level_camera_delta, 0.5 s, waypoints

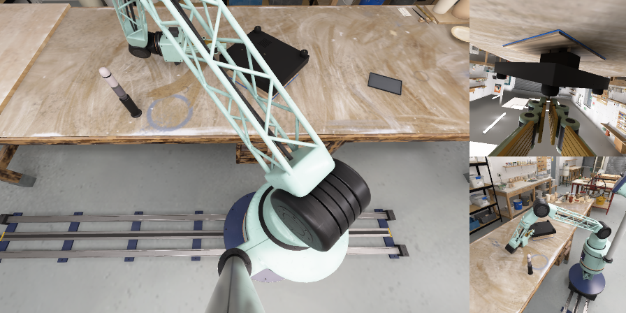R -58 507 756, 100 4 2, -2 1 100, 6. Base. Head -26 65. Camera 653, 0 91 42, 100 0 0

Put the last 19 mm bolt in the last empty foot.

R499505501500500500501
